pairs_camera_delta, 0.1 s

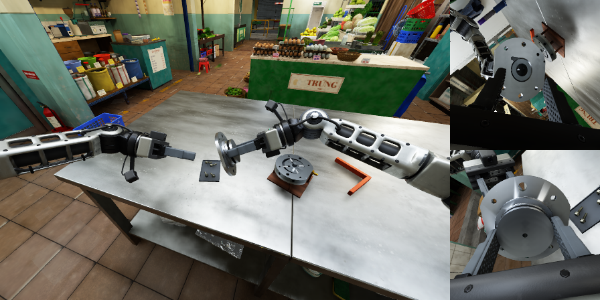R 28 2 456, -91 32 26, 22 -15 96, 69. L -95 16 450, 97 21 14, -15 0 99, 52. Base. Head 0 40. Camera 488, 0 -77 -64

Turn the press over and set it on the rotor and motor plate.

R: position x=+19 y=-7 z=+14 rotation rx=+11.5 ry=+1.1 rz=-11.5 grip=-10 | L: position x=+6 y=+7 z=+23 rotation rx=+13.0 ry=-2.7 rz=+10.2 | base forward=+0 left=+0 turn_left=+0.0
